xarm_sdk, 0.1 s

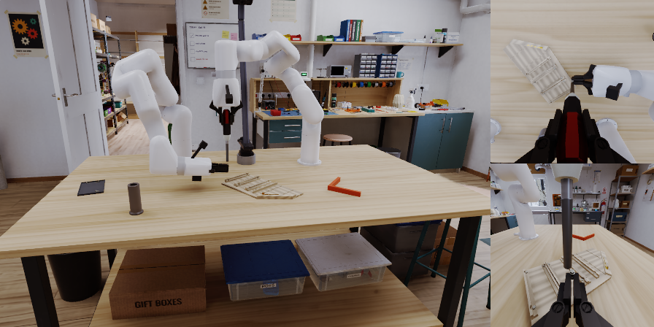R 366 -165 856, 0 99 -10, 100 0 0, 3. L 363 -144 1056, 0 1 -100, 0 -100 -1, 28. Camera 1562 -283 1245, -94 17 -30, 17 98 0
right.set_servo_cartesian([366.1, -164.9, 855.6, 179.8, -84.1, 90.1])
right.set_gripper_position(25)
left.set_servo_cartesian([362.8, -143.8, 1056.5, -179.6, -0.2, 0.0])
left.set_gripper_position(270)

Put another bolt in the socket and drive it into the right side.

right.set_servo_cartesian([366.0, -164.9, 855.0, 180.2, -84.1, 89.7])
right.set_gripper_position(35)
left.set_servo_cartesian([362.7, -143.8, 1057.2, -179.6, -0.1, 0.0])
left.set_gripper_position(1)
